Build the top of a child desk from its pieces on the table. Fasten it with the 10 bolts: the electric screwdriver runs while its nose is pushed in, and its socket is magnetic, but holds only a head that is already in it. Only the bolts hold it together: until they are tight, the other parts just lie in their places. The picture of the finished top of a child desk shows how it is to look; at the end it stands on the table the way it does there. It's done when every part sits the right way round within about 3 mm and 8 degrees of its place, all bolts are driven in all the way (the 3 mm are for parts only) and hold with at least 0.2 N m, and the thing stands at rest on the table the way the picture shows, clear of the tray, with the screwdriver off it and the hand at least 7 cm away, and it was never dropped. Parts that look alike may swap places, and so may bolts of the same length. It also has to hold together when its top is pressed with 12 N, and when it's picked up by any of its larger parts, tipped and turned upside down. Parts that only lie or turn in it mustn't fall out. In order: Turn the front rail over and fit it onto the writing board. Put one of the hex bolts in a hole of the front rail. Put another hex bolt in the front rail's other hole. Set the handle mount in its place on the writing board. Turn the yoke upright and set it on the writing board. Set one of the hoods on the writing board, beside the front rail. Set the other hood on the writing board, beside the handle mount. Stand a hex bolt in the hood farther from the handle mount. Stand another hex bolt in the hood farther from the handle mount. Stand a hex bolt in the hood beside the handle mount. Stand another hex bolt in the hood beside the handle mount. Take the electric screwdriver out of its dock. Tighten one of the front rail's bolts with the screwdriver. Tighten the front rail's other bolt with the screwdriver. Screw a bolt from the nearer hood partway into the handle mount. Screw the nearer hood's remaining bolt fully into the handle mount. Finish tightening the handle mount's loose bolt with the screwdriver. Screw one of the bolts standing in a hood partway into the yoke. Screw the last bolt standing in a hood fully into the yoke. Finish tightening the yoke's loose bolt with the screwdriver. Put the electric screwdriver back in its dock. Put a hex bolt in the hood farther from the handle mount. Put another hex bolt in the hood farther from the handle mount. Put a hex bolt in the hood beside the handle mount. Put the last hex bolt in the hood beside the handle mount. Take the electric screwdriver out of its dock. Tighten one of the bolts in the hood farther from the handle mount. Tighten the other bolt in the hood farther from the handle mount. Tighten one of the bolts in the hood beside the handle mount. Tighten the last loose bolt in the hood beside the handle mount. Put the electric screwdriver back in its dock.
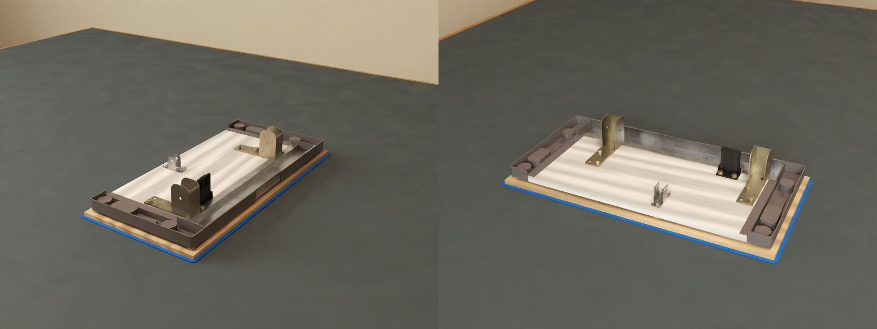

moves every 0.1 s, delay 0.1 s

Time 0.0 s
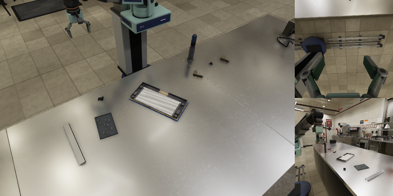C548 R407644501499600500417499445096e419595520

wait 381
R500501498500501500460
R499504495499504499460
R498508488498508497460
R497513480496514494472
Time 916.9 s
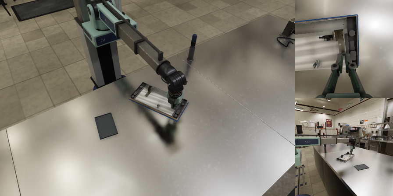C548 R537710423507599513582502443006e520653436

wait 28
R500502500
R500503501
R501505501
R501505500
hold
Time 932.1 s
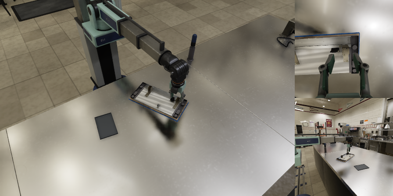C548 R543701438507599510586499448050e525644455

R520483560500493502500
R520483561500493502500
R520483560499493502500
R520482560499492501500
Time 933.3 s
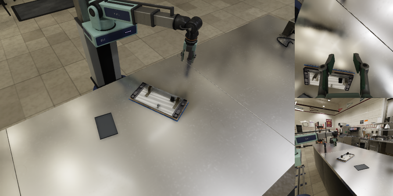C548 R564680501501600504597501475050e543626512

R520478559499491500500
R520478560498491500500
R520477560498491500500
R520477558498491500500
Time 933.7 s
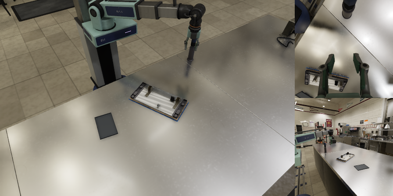C548 R570674519500600502599500484050e549620530

R519478555499491500500
R518481550499492500500
R515484544499493500500
R511487535499495499500
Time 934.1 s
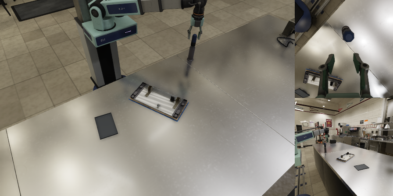C548 R577666537500600500600500494050e554614546

R508491525
R505494516500498500500
hold
R501499503
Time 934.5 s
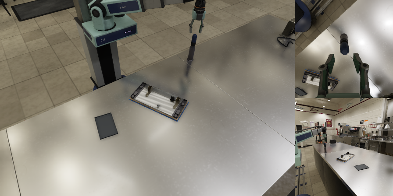C548 R579663545500600499600500497050e556612553

hold
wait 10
R500500500500500500496
R500503500
R500508500500499500492
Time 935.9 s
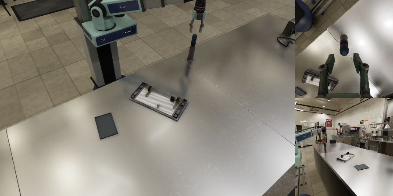C548 R579663546500600499600500498050e556612553

R500517500500498500500
R500525500
R500531500500498500500
R500533500
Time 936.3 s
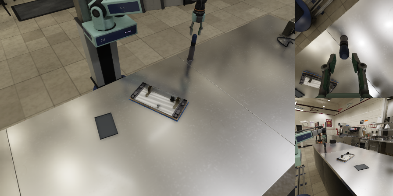C548 R579670546500600499600500500042e556618553

R500534500
R500533500
R500528500
R500521500
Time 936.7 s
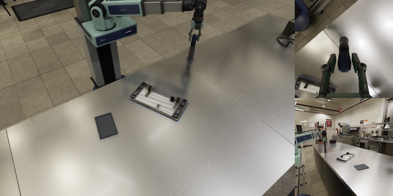C548 R579682546500600499600500501042e556628553

R500513500
hold
hold
hold
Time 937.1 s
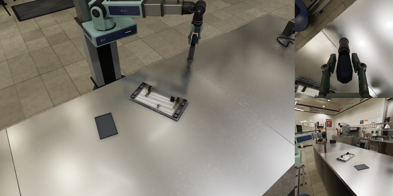C548 R579685546500600499600500501042e556630553

R500500500500500499460
R500500500500500500460
R500500500500500500460
R500500500500500500463
hold
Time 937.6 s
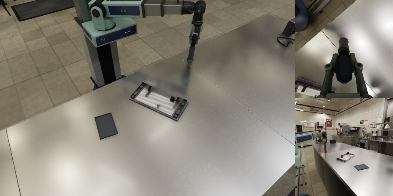C548 R579685546500600499600500501030e555630553

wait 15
R500499500
R500496500
R500490500
R500483500
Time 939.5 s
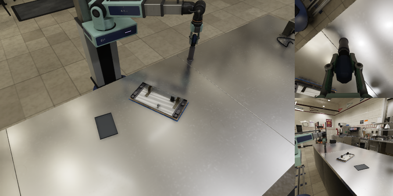C548 R579684546500600499600500501030e555630553

R500474500
R500466500
R499458500
R499452500
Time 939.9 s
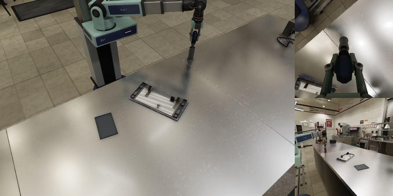C548 R579676546501600499600499501030e555621553

R500452500
R500455500
R500464500
R500473500
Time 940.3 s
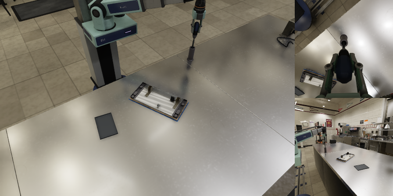C548 R579658546501600499600499500030e556608553

R500483500
hold
hold
hold
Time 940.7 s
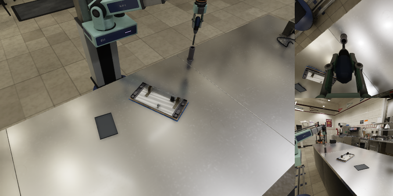C548 R579654546500600499600500500030e556604552

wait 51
R498499498
R496500495
R490501489
R484503481
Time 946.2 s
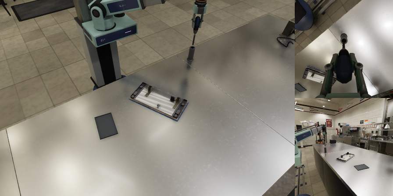C548 R578655545500600499600500500030e555605551

R477504473500500499500
R469506465500499499500
R464507459
R460507455
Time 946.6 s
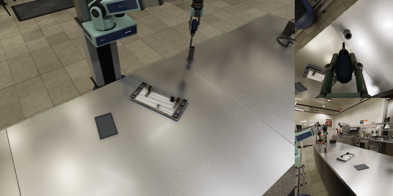C548 R570656535501600499600499501030e546607542

R458507452
R457507451499500499500
R457507451
R457507452
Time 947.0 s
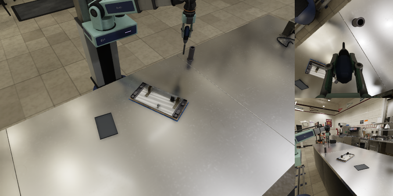C548 R556659519502600499600498501030e532609529

R457507452
R457508452500501500500
R458508452
R458508452500501501500
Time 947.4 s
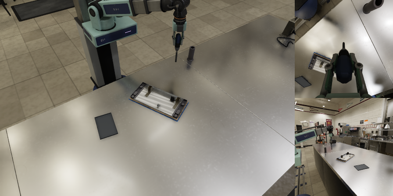C548 R542662503503600499600497501030e520612515

R457507452
R456507452500501501500
R456506451
R457505451500501500500
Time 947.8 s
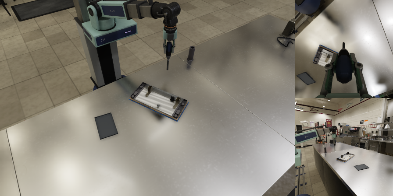C548 R526665484502600500600498500030e508614502

R458505451499501500500
R458504452
R459505454
R461506457500501500500
